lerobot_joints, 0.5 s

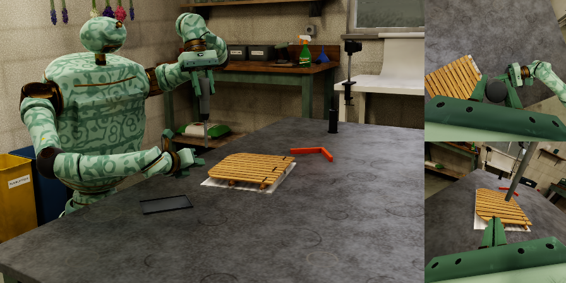R joints 77 23 -63 72 146 -67 93, 602 31 862, -9 96 -28, 83 22 50, 2. L joints 124 20 -73 83 126 -118 84, 613 56 1083, 40 -15 -91, -35 -94 0, 34. Torso joints 175. Base. Camera 1631 -921 1314, -69 68 -26, 71 71 -4
{"right_j1.pos": 76.8, "right_j2.pos": 23.0, "right_j3.pos": -62.8, "right_j4.pos": 72.1, "right_j5.pos": 145.7, "right_j6.pos": -66.9, "right_j7.pos": 92.6, "right_grip.pos": 1, "left_j1.pos": 124.1, "left_j2.pos": 19.7, "left_j3.pos": -73.5, "left_j4.pos": 83.2, "left_j5.pos": 126.2, "left_j6.pos": -118.3, "left_j7.pos": 83.5, "left_grip.pos": 31, "t1.pos": 175.3, "forward.pos": 0.0, "left.pos": 0.0, "turn_left.pos": 0.0}

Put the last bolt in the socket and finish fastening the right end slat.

{"right_j1.pos": 69.8, "right_j2.pos": 16.3, "right_j3.pos": -51.2, "right_j4.pos": 66.3, "right_j5.pos": 145.6, "right_j6.pos": -71.6, "right_j7.pos": 119.1, "right_grip.pos": 0, "left_j1.pos": 124.1, "left_j2.pos": 19.7, "left_j3.pos": -73.5, "left_j4.pos": 83.1, "left_j5.pos": 126.2, "left_j6.pos": -118.3, "left_j7.pos": 83.5, "left_grip.pos": 22, "t1.pos": 176.0, "forward.pos": 0.0, "left.pos": 0.0, "turn_left.pos": 0.0}
